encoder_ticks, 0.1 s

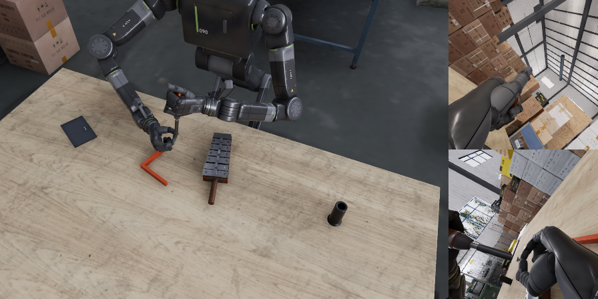R joints 67 31 -111 86 -104 -43 -89, 476 41 139, -13 97 20, 99 14 -4, 0, tips 17 38 106, 19 52 108, 7 45 64, -10 42 57, -22 41 52. L joints 23 23 -26 113 103 -24 28, 446 -4 337, -14 -96 24, -97 9 -22, 0, tips 69 -94 79, 22 -33 69, 5 -29 61, -12 -28 58, -29 -50 73. Torso joints 283. Base. Camera 1167 517 1083, -58 -25 -77, -40 91 1
2807,2404,783,3026,861,1564,1031,0,17,38,106,19,52,108,7,45,64,-10,42,57,-22,41,52,2314,2307,1757,3335,3224,1775,2365,0,69,-94,79,22,-33,69,5,-29,61,-12,-28,58,-29,-50,73,283,0,0,2048

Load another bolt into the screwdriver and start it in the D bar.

2807,2404,783,3026,860,1564,1031,0,18,42,104,20,48,106,7,44,64,-11,42,57,-21,41,52,2306,2300,1760,3330,3227,1773,2349,0,64,-96,80,22,-35,64,5,-33,58,-12,-30,54,-29,-50,72,283,0,0,2048
